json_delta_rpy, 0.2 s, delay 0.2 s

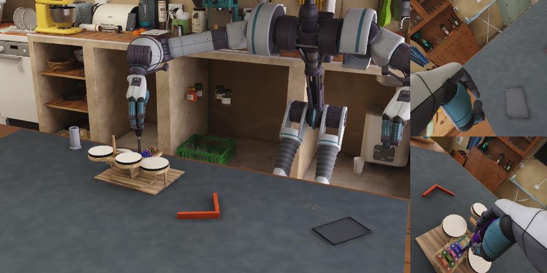R 655 -455 959, 6 1 -100, 94 34 6, 25, tips 21 36 153, 33 80 155, 9 82 154. L 690 400 1036, 0 0 -100, -99 17 0, 0, tips 24 -44 134, 27 -72 135, 9 -54 93. Base. Camera 2017 472 1547, -84 -41 -37, -44 90 0

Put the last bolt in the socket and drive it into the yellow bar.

{"right": {"position": {"x": -2.4, "y": -0.3, "z": 0.0}, "grip": 0.08}}
